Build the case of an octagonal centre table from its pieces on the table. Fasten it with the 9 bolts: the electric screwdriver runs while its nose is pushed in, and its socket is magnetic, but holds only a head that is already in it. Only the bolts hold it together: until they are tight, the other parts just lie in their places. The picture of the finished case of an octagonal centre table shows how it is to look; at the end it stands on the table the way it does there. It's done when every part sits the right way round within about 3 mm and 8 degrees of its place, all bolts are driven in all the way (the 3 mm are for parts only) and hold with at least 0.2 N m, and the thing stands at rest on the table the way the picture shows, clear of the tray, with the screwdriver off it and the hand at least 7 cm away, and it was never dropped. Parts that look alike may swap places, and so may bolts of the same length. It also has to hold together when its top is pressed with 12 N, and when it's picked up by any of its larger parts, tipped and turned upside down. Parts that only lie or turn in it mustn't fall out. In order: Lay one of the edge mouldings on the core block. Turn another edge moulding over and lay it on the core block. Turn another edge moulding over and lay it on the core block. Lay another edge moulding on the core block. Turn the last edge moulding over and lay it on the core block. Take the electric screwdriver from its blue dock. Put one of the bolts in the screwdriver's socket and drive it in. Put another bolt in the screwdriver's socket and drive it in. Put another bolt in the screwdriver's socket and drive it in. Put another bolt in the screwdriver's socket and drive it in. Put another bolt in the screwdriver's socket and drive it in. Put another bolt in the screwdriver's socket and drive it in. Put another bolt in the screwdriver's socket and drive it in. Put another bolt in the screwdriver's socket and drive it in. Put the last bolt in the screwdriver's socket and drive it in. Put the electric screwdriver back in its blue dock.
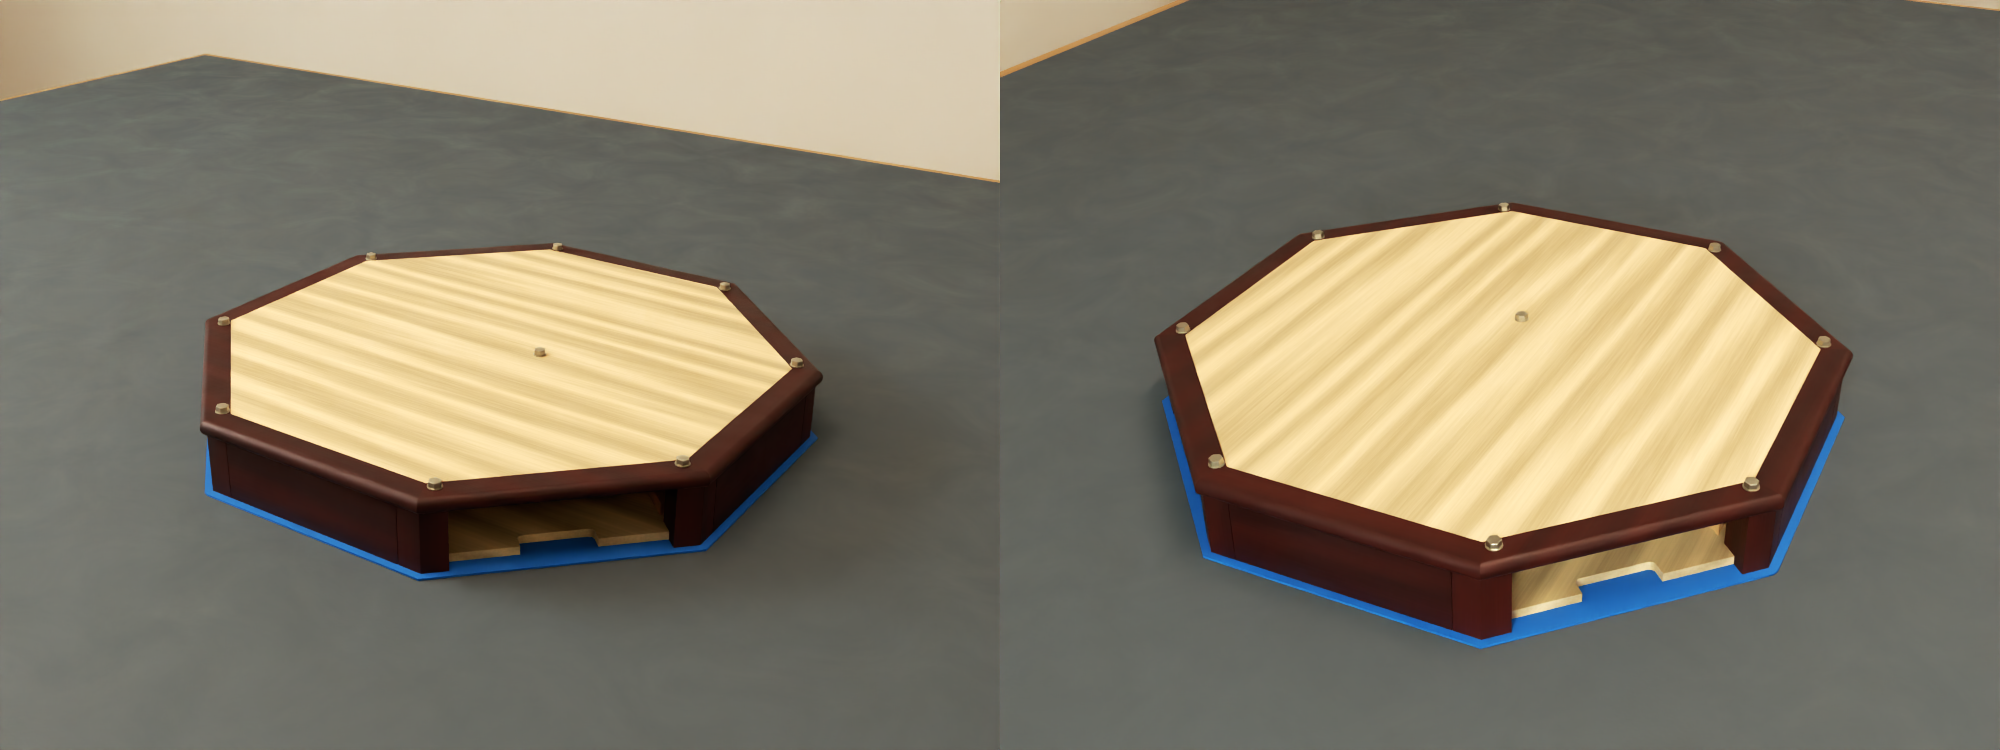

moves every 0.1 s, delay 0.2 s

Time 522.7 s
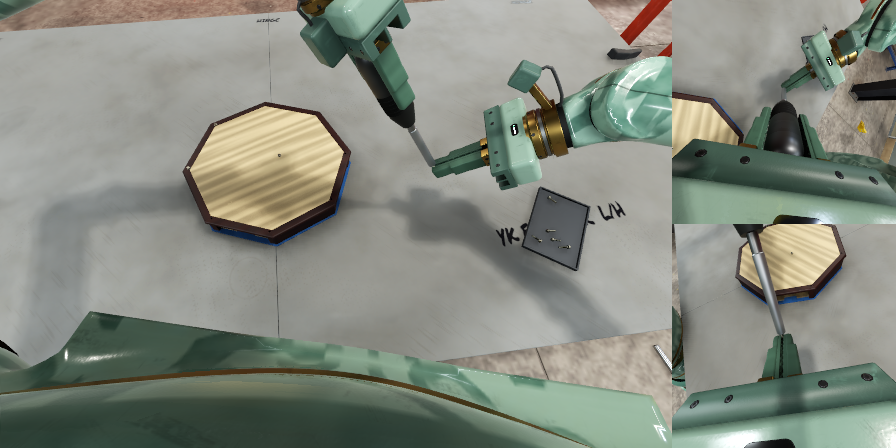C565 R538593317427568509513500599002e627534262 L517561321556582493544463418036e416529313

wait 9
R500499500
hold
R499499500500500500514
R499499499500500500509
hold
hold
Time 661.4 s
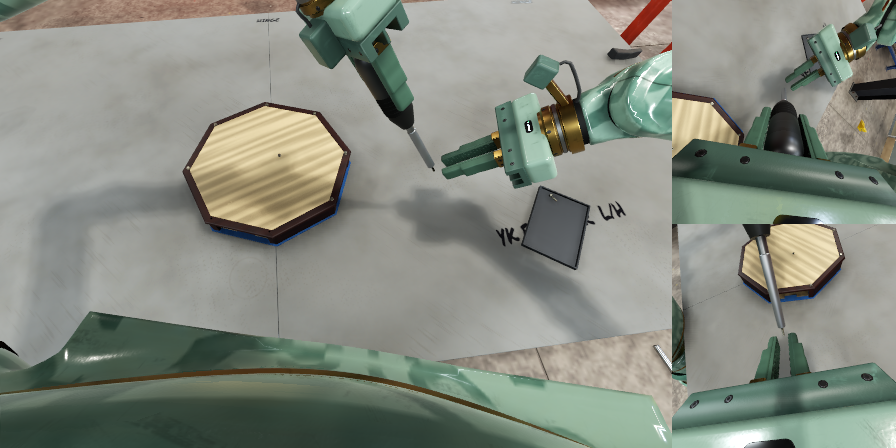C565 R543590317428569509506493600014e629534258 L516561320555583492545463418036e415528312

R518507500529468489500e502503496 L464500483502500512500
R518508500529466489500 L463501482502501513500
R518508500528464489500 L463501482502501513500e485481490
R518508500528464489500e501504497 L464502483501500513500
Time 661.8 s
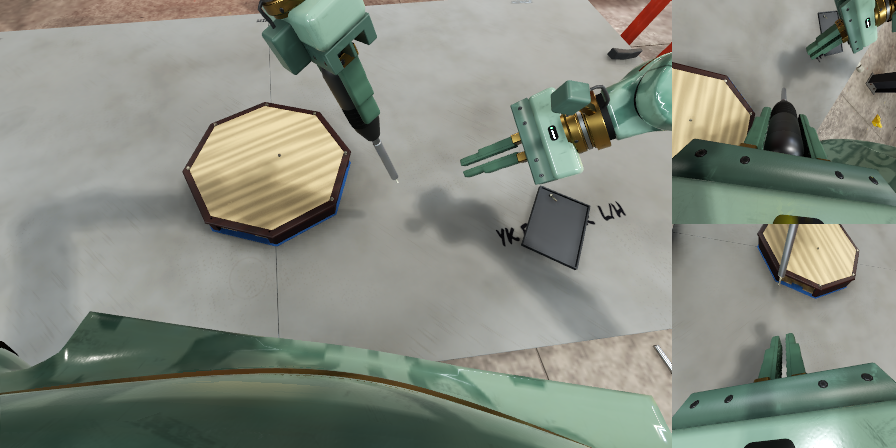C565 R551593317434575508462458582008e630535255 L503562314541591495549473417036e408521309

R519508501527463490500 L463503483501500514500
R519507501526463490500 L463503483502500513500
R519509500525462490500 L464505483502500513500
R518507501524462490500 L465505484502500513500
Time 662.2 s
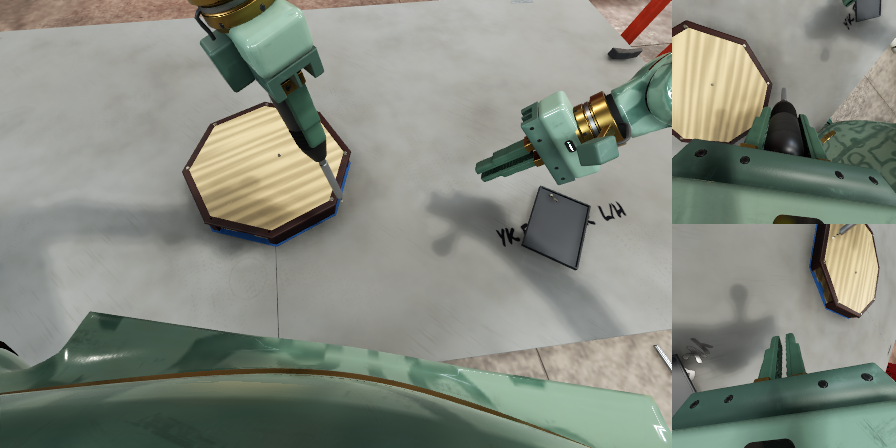C565 R560597318442581507423443529008e631538254 L487563307523597497553485417036e402515304

R518507500523461489500 L468506484501500513500
R519507500522460489500 L473508486501500511500
R519508501521460490500 L482509490501500507500
R519508501519459491500e500501500 L491508495
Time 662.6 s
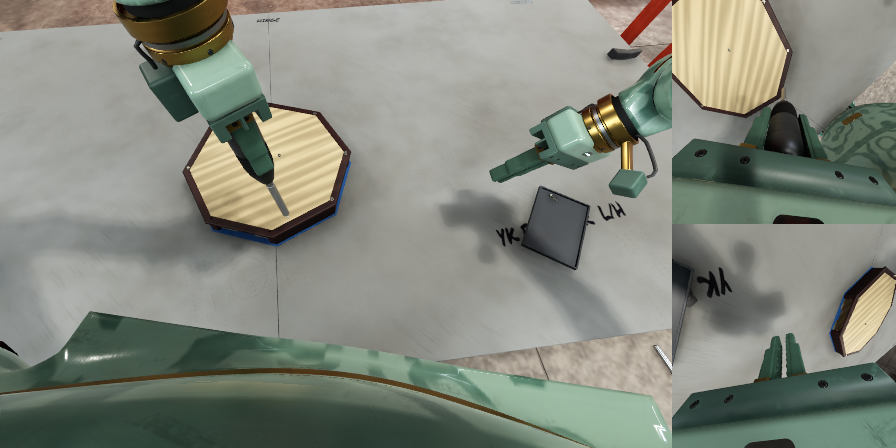C565 R568600318451587506418457462008e631540253 L473566300505600499555497416036e398512301

R519508501518458491500 L497505498500500502500
R518507501518458490500
R518507500517458491500
R518508500516457491500
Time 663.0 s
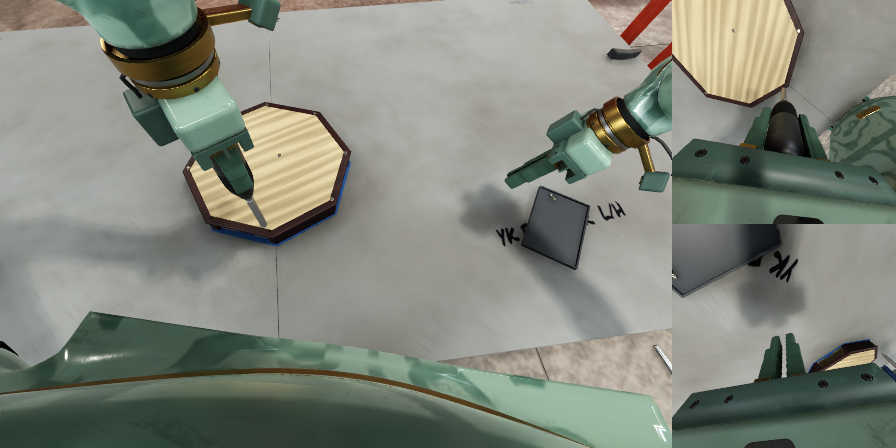C565 R576603319460592504454484412008e631541253 L470570298500600500555500416036e397512301

R519508500515457491500
R519507500514457491500 L500499500
R519507500512456491500
R519506500511456491500e500501501
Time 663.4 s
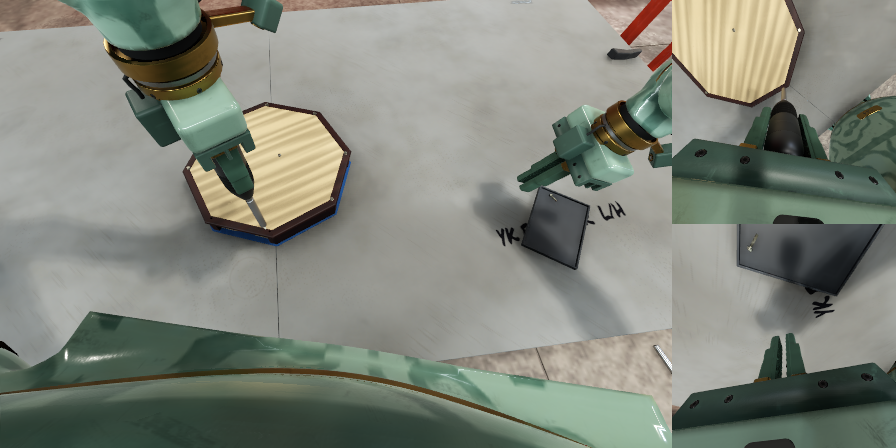C565 R584607319470595504516509402008e631544252 L470570298500600500555500416036e397512301

R519507500510456492500
R519507500509455492500
R519507500508454492500
R519507501507454492500
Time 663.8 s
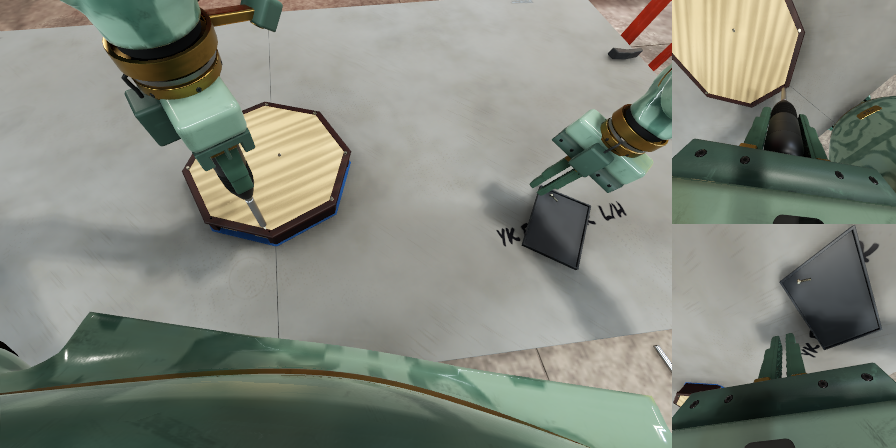C565 R592610319480598502574517434008e631544251 L470569298500600500555500416036e397512301

R518507501505455492500
R518507500504455493500
R519507500503455493500e499501500
R518506500502456493500
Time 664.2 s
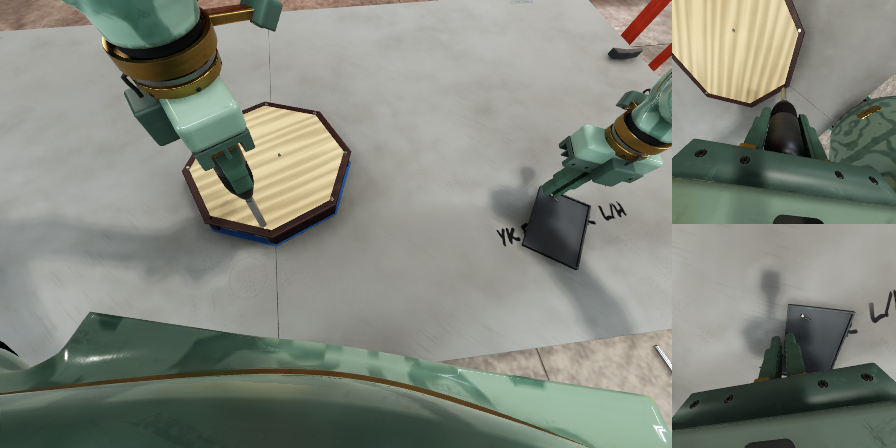C565 R600613319490599501599510497008e631547252 L470569298500600500555500416036e397512301

R515505500501463494500
R511504500501474496500
R506501500501486498500
R502500499500495499500
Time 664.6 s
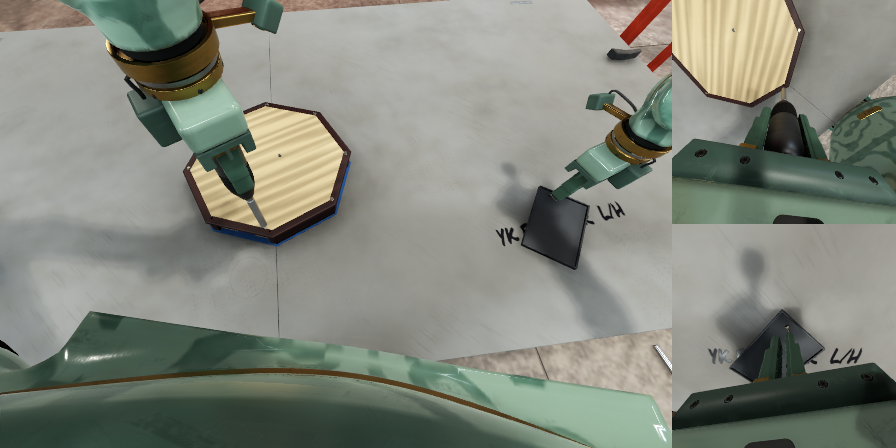C565 R607616320499600500585501553008e630548252 L470570299500600500555500416036e397512301

hold
hold
hold
R500499500
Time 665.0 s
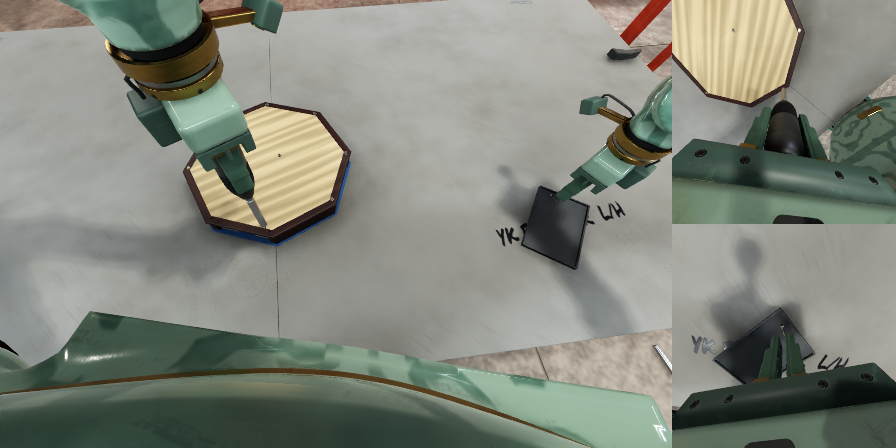C565 R608617320500600500580500560008e630548252 L470570299500600500555500416036e397512301

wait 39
L500501499
L501504500
L502506501
L502506501
L501505500
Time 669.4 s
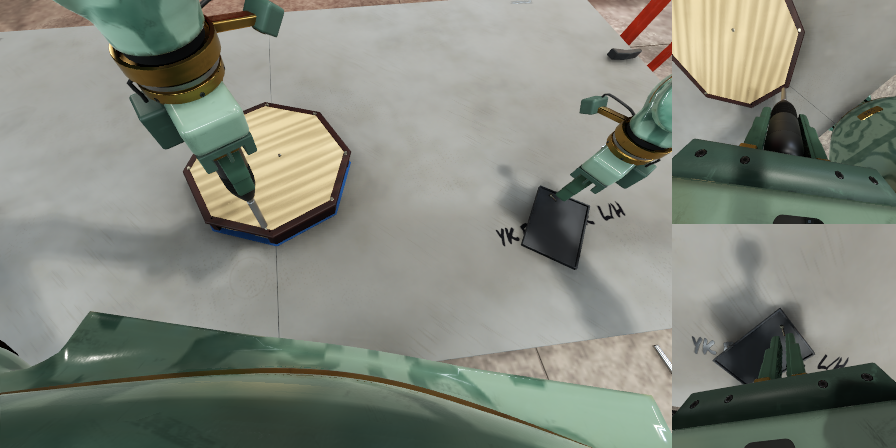C565 R608617320500600500580500560008e630548252 L470571299500600500555500416036e398513302

hold
L500500500
hold
hold
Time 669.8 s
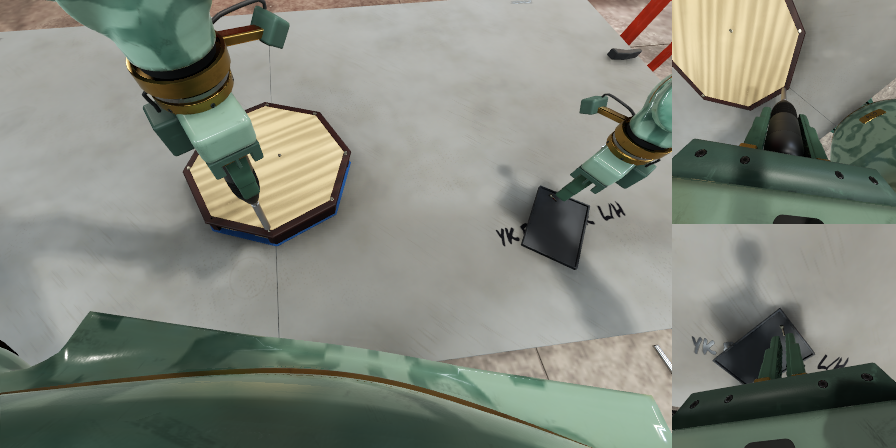C565 R608617320500600500580500560008e630548252 L470574299500600500555500416036e398514302

L500499499
hold
L500500499
hold
L499501499
hold
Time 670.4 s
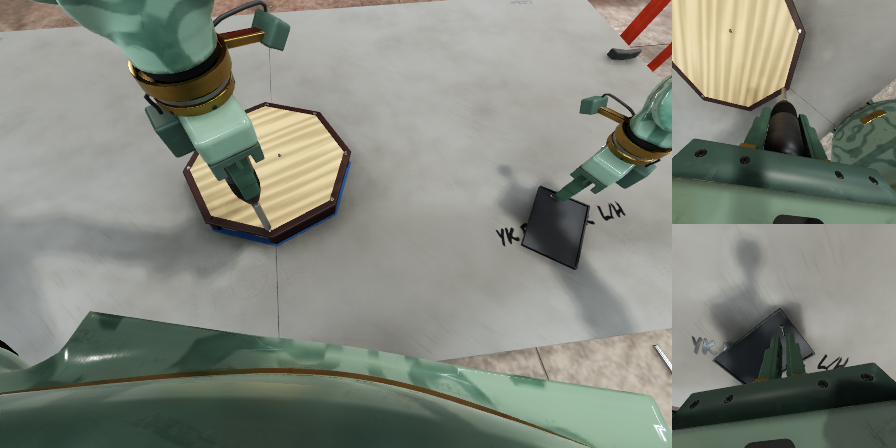C565 R608617320500600500580500560008e630548252 L470574299500600500555500416036e398514302

hold
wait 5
R500501499 L500499500
R500507499 L501500500
R500512499 L501501499
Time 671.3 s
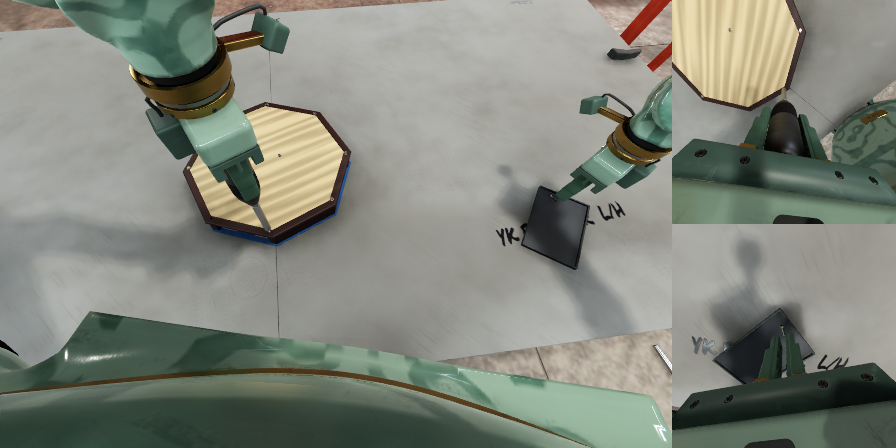C565 R608617320500600500580500560008e630548252 L470575299500600500555500416036e398515302

R499511499 L500501499
R499508499 L500502499
R500506499 L500502499
R500504499 L500502500
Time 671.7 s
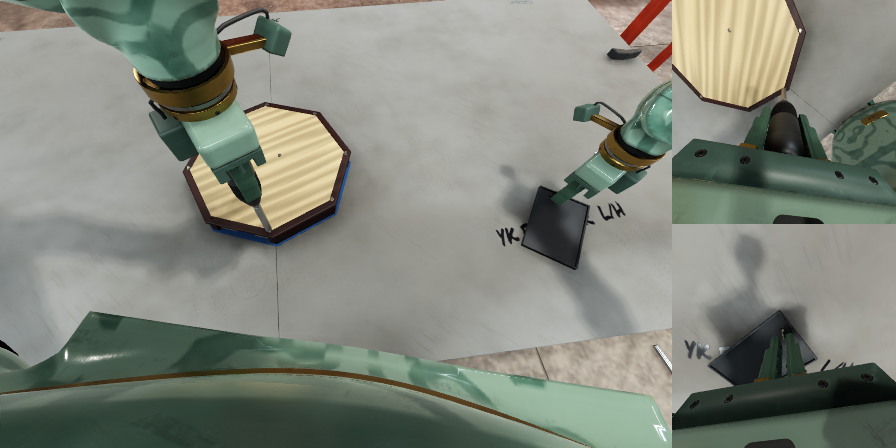C565 R608621320500600500580500559008e630550252 L470576299499600500555500416036e398515302

L500502500
L500503500
hold
R500501500 L500502500
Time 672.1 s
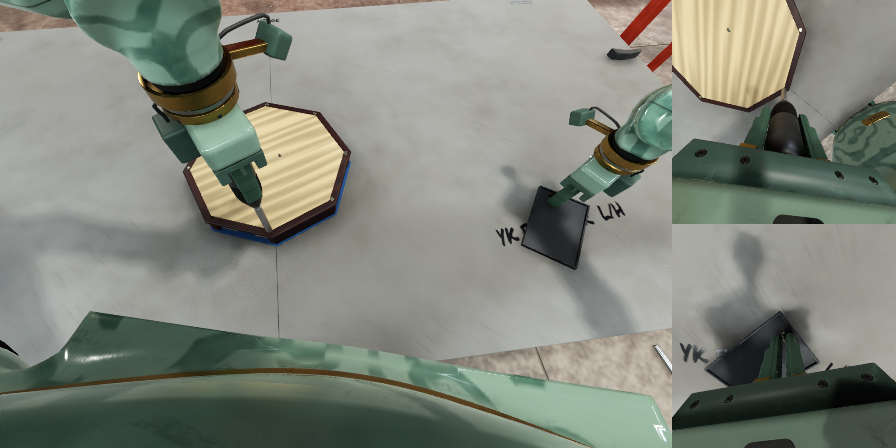C565 R608623320500600500580500560008e630551252 L470577299499600500555500416036e399516303

hold
hold
L500502500
hold
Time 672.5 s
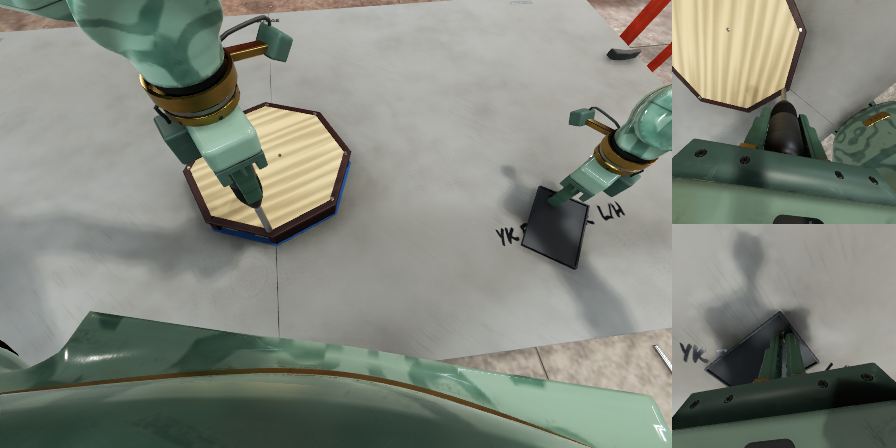C565 R608623320500600500580500560008e630551253 L471577299499600500555500416036e399516303

hold
hold
hold
hold
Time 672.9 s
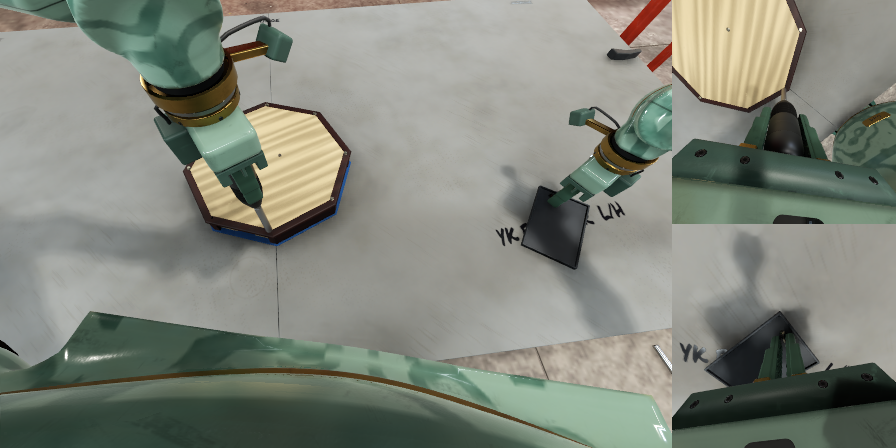C565 R608622320500600500580500560008e630551252 L471577299499600500555500416036e399516303

hold
R500501500500500500492
hold
L500502500
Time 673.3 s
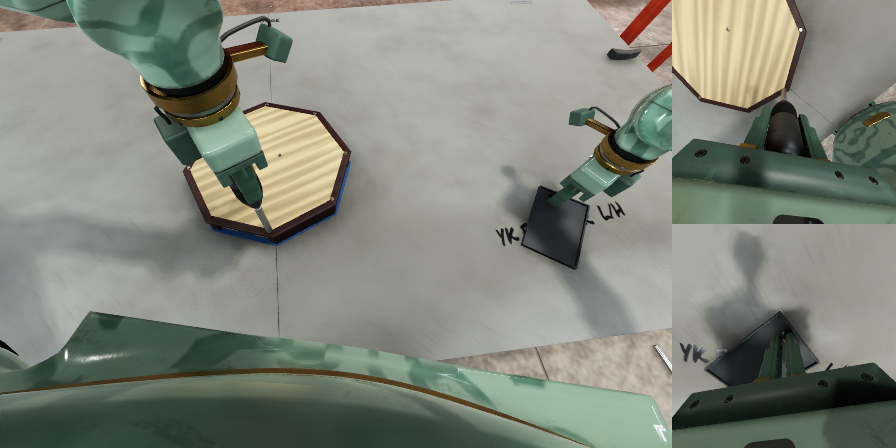C565 R608622320500600500580500560008e630551253 L471577299499600500555500416036e399516303

hold
hold
R500499500 L500502500
R500498500
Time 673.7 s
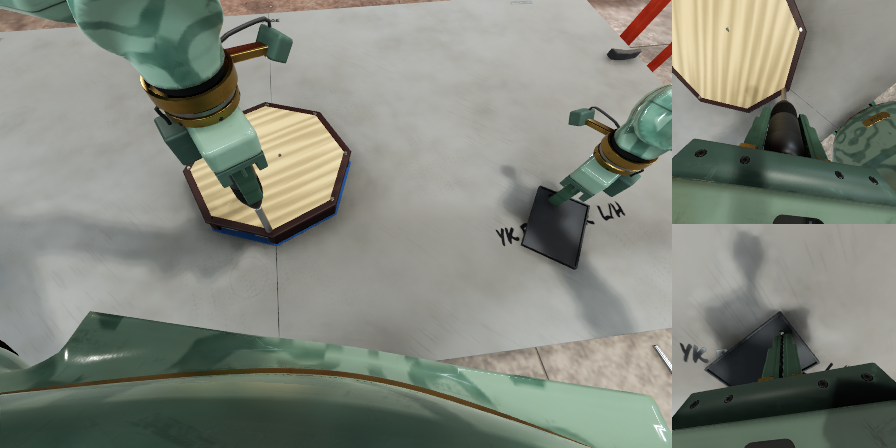C565 R608622320500600500580500560002e630551253 L470577299499600500555500416036e399516303

R500491500500501500500 L500503500
R499483499500502500500
R496481499500510502500
R492484499500522504500
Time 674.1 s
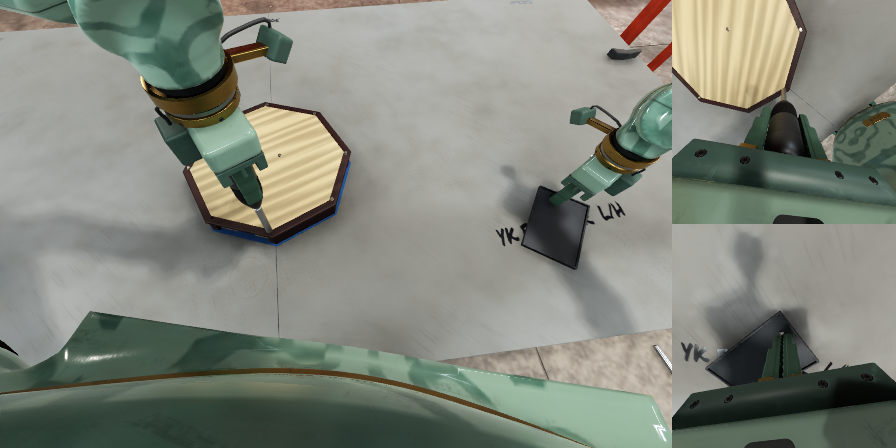C565 R608620320500600500581500559002e630549252 L470577299499600500555500416036e399516303

R488488499499533505500 L500503500
R485492498499541506500
R484494498498544507500
R484495498496545508500e502494499
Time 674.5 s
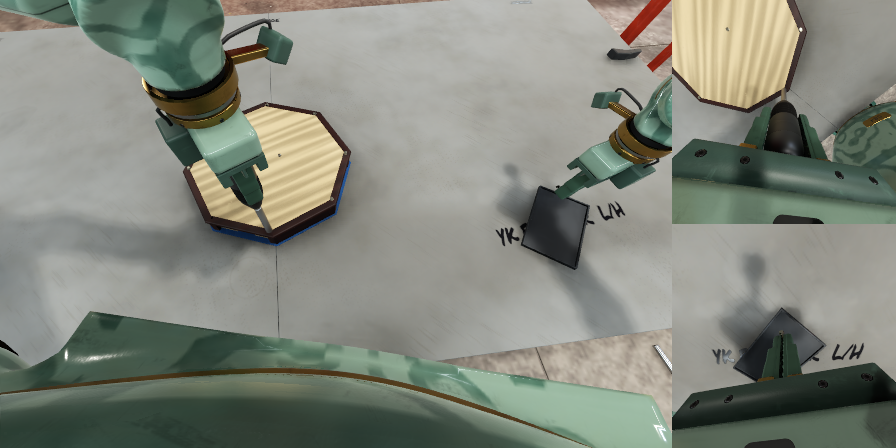C565 R604614320494600501597505525002e631547251 L470578299499600500555500416036e399516303

R484495498495546508500
R484494499494546507500 L499503500
R483493498493545508500
R484494497492545508500
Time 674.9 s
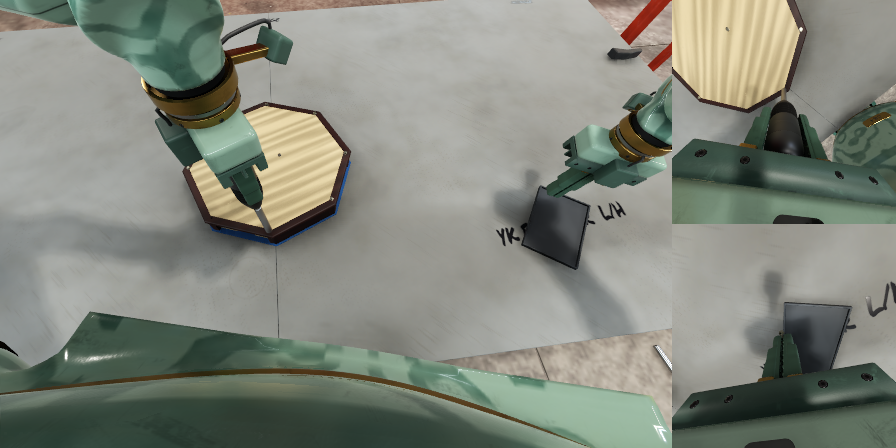C565 R597611318484599502590515459002e632545250 L470577299499600500555500416036e398516303

R484495497491544508500 L500503499
R485495498490541508500
R485494499489541508500
R484494499488542508500e500494501
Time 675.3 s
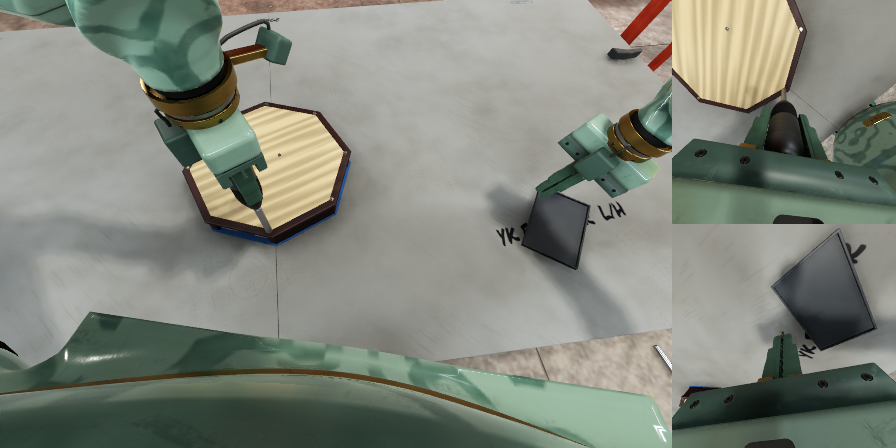C565 R591609318476597504550516415002e632544249 L470578299499600500555500417036e398516303

R483495498486543509500 L499503500
R484494498485543509500
R484494498484543509500
R484494499483543509500 L500503500
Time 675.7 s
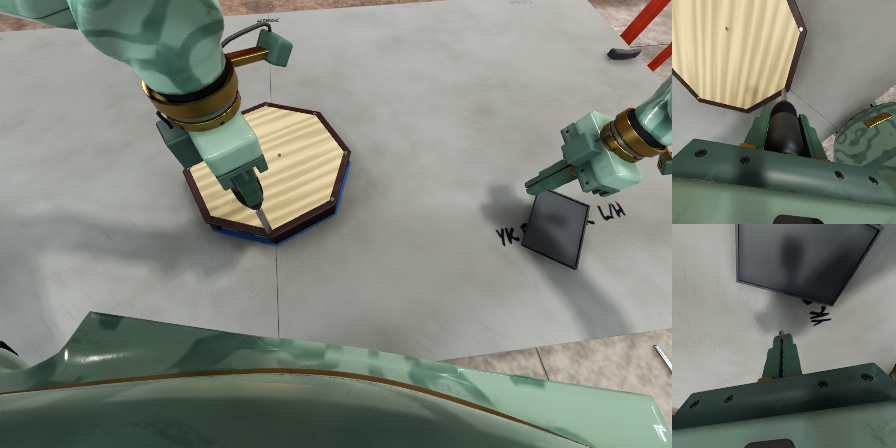C565 R583607317465594504482498402002e632542250 L470578299500600500555500416036e398517303

R483494498482542510500
R484494498482541510500
R484494498480541510500
R483494498479540510500e500494501 L500503499
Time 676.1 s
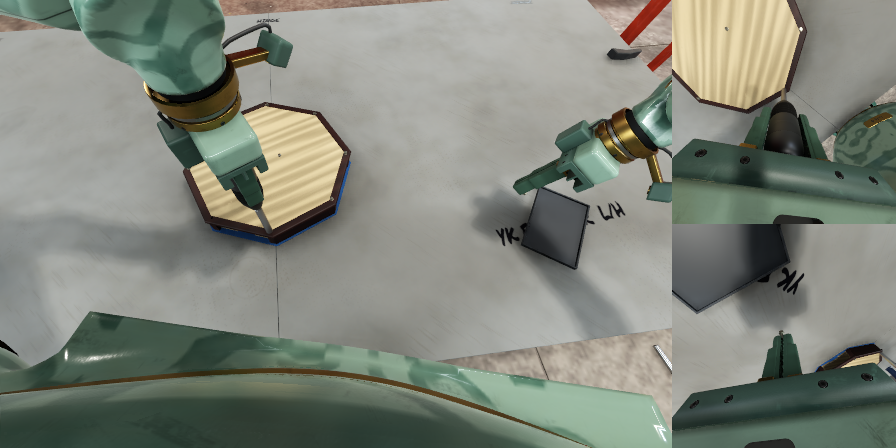C565 R577605317456590506430470435002e632542249 L470578299499600500555500416036e398517303

R483494498478539510500
R484493498477539510500
R485493498476538510500
R485493498475538510500
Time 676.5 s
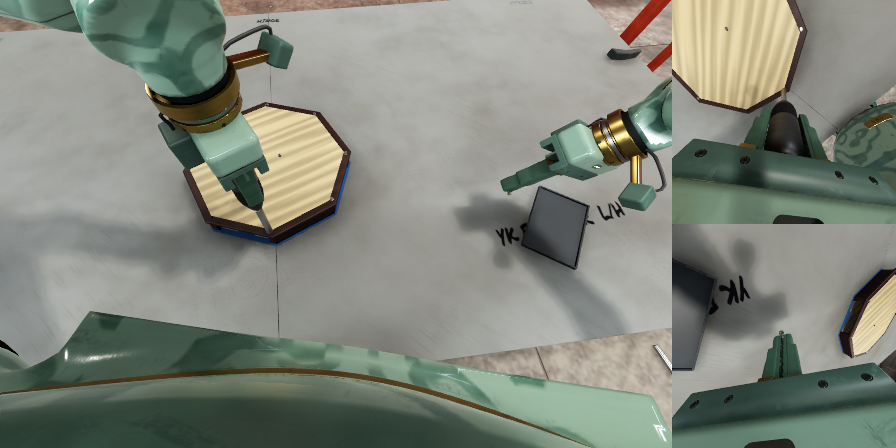C565 R570602316447585507415447497002e633540249 L470579299499600500555501416036e399517303

R485493498475536510500
R485494498475534510500
R485494498474533510500
R484493498473534510500e500494502
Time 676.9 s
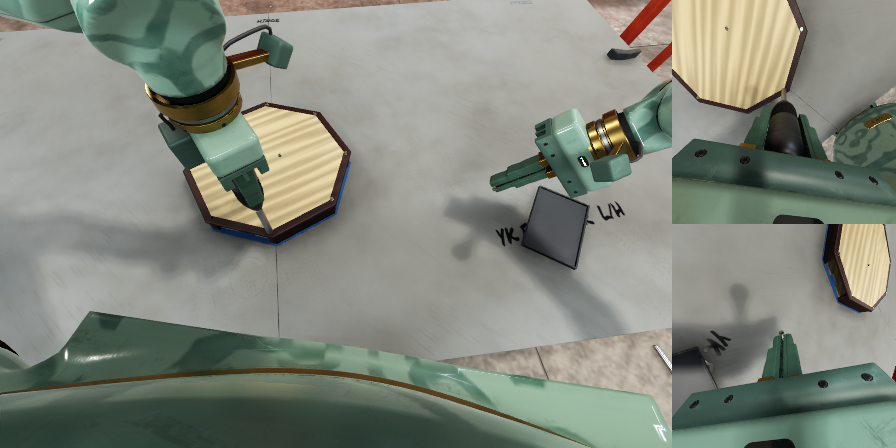C565 R563599315439579508439447559002e633539250 L470579299499600500555501417036e399517303

R484493498471534511500
R485494498470533511500
R487495499474528510500
R490496499480521507500
